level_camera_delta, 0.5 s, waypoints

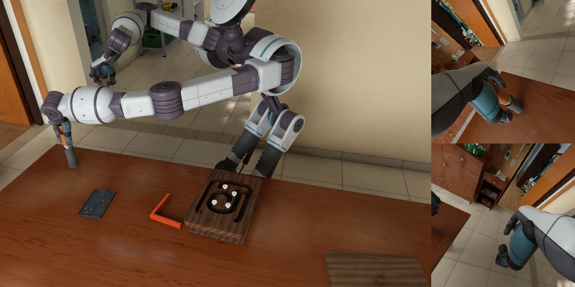R -542 694 1540, 0 100 0, -92 0 40, 16, tips 24 33 133, 26 84 135, 9 54 92. L -667 835 1268, 3 100 -4, 62 -5 -78, 64, tips 21 -16 153, 33 -100 155, 9 -100 154. Base. Camera 971, -1 56 83, 100 2 0

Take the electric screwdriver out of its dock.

R500500500500500500499t500500500i499499500m500500500 L500504501500500500499t500500500i500500500m500500500 B500500500
